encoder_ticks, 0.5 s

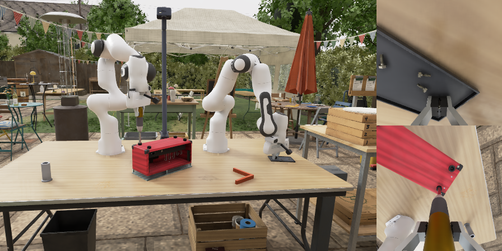R joints 14 -20 14 142 6 56 -42, 440 -149 1081, 3 2 -100, 91 -40 2, 34. L joints -30 23 -19 151 29 12 -52, 278 688 776, -6 -3 -100, 41 -91 0, 2. Camera 1767 -81 1281, -97 14 -19, 13 99 2
2207,1817,2211,3660,2116,2690,1572,34,1706,2310,1835,3768,2374,2184,1455,2

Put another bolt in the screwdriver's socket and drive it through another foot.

2210,1815,2208,3655,2124,2702,1568,24,1735,2283,1801,3780,2349,2201,1475,6
